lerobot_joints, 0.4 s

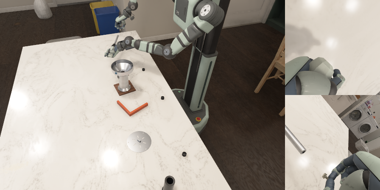R joints 140 20 -5 131 15 33 0, 441 -328 933, 1 -5 -100, 95 -32 3, 0, tips 15 34 89, 16 45 91, 5 37 53, -8 36 47. L joints 35 -10 123 63 -14 42 37, 611 -148 871, 95 -31 7, -2 16 99, 0, tips 31 -50 88, 17 -30 65, 5 -27 62, -7 -24 58. Torso joints 767. Base. Camera 732 1052 1613, -23 -68 -70, -95 32 -1
{"right_j1.pos": 140.2, "right_j2.pos": 20.3, "right_j3.pos": -5.3, "right_j4.pos": 131.0, "right_j5.pos": 14.7, "right_j6.pos": 32.8, "right_j7.pos": -0.1, "right_grip.pos": 0, "right_thumb_x.pos": 14.8, "right_thumb_y.pos": 34.1, "right_thumb_z.pos": 89.3, "right_index_x.pos": 15.8, "right_index_y.pos": 44.7, "right_index_z.pos": 91.0, "right_middle_x.pos": 5.1, "right_middle_y.pos": 37.4, "right_middle_z.pos": 52.7, "right_ring_x.pos": -8.4, "right_ring_y.pos": 36.0, "right_ring_z.pos": 47.0, "left_j1.pos": 34.7, "left_j2.pos": -10.5, "left_j3.pos": 122.6, "left_j4.pos": 62.7, "left_j5.pos": -14.0, "left_j6.pos": 42.4, "left_j7.pos": 36.6, "left_grip.pos": 0, "left_thumb_x.pos": 30.9, "left_thumb_y.pos": -50.5, "left_thumb_z.pos": 87.6, "left_index_x.pos": 16.6, "left_index_y.pos": -30.4, "left_index_z.pos": 65.5, "left_middle_x.pos": 4.6, "left_middle_y.pos": -26.9, "left_middle_z.pos": 62.1, "left_ring_x.pos": -7.3, "left_ring_y.pos": -23.7, "left_ring_z.pos": 58.4, "t1.pos": 766.6, "forward.pos": 0.0, "left.pos": 0.0, "turn_left.pos": 0.0}

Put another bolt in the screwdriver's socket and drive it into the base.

{"right_j1.pos": 134.1, "right_j2.pos": 11.1, "right_j3.pos": 2.4, "right_j4.pos": 128.0, "right_j5.pos": 24.9, "right_j6.pos": 30.7, "right_j7.pos": 20.1, "right_grip.pos": 0, "right_thumb_x.pos": 16.0, "right_thumb_y.pos": 43.0, "right_thumb_z.pos": 83.9, "right_index_x.pos": 17.8, "right_index_y.pos": 34.9, "right_index_z.pos": 84.7, "right_middle_x.pos": 5.1, "right_middle_y.pos": 37.5, "right_middle_z.pos": 52.7, "right_ring_x.pos": -8.3, "right_ring_y.pos": 35.5, "right_ring_z.pos": 47.5, "left_j1.pos": 34.7, "left_j2.pos": -10.6, "left_j3.pos": 122.9, "left_j4.pos": 63.0, "left_j5.pos": -13.7, "left_j6.pos": 42.9, "left_j7.pos": 36.7, "left_grip.pos": 0, "left_thumb_x.pos": 28.4, "left_thumb_y.pos": -61.1, "left_thumb_z.pos": 81.6, "left_index_x.pos": 17.3, "left_index_y.pos": -36.4, "left_index_z.pos": 42.6, "left_middle_x.pos": 4.9, "left_middle_y.pos": -36.0, "left_middle_z.pos": 44.2, "left_ring_x.pos": -7.4, "left_ring_y.pos": -34.7, "left_ring_z.pos": 40.5, "t1.pos": 766.7, "forward.pos": -0.1, "left.pos": 0.0, "turn_left.pos": 0.0}
